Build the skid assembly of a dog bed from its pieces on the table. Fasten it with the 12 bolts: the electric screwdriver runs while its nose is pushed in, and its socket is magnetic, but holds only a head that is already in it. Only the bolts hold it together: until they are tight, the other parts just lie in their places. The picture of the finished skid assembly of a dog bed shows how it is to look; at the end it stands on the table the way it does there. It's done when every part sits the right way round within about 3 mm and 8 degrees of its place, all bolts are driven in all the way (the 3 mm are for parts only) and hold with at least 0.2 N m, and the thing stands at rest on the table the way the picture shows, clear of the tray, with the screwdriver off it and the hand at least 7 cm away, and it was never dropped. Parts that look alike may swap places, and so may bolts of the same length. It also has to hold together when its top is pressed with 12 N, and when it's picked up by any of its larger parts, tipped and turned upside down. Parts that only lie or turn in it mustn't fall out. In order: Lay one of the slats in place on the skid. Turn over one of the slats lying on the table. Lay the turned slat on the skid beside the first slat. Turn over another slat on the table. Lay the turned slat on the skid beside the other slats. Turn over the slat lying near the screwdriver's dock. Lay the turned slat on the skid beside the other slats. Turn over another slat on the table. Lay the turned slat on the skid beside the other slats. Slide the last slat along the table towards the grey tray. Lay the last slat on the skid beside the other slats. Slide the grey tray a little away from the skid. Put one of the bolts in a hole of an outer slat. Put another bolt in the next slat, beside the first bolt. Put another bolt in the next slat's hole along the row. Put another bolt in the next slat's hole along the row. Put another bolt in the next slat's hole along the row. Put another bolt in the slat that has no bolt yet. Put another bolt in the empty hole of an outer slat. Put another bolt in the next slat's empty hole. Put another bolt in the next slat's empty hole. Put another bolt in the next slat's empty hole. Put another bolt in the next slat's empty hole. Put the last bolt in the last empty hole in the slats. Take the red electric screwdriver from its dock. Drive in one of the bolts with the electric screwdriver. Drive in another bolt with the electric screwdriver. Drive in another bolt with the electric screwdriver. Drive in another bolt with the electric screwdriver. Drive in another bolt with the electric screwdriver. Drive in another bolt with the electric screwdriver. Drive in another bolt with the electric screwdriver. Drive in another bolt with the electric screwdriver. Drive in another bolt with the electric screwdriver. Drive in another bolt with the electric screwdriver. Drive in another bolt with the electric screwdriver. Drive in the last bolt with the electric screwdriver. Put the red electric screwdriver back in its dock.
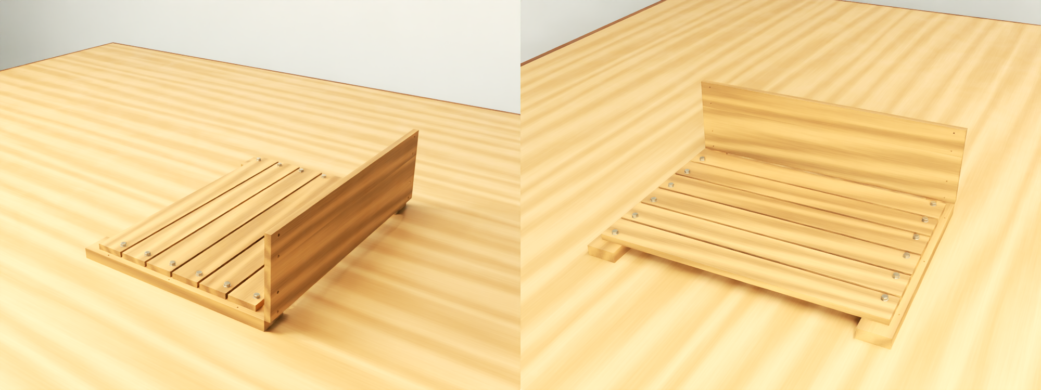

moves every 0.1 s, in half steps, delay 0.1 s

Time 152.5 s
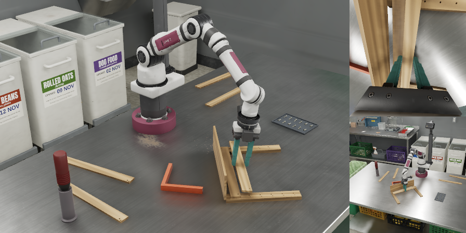C527 R547731609488599500599512504030

hold
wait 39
R500504500
R498508499
R498512499
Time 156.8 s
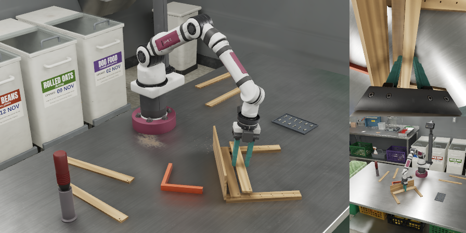C527 R547732609488599500599512504030

R498514499
R500514500
R500512500498500499515
R501506498498500499505
